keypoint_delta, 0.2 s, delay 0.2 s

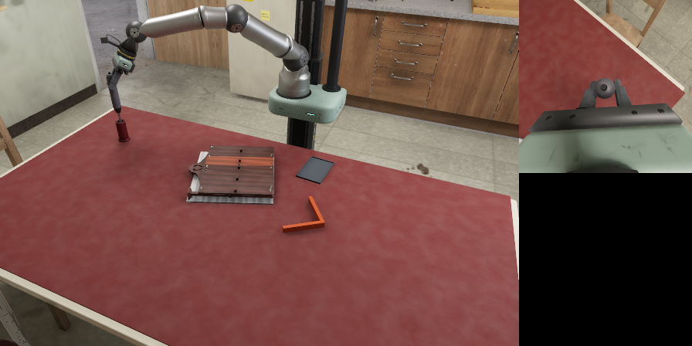R -564 612 1430, -53 82 -22, -39 0 92, 31. Base. Camera 1616, 0 58 81, 100 0 0

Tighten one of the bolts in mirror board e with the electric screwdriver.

R520431496491500523513500467 B500500500
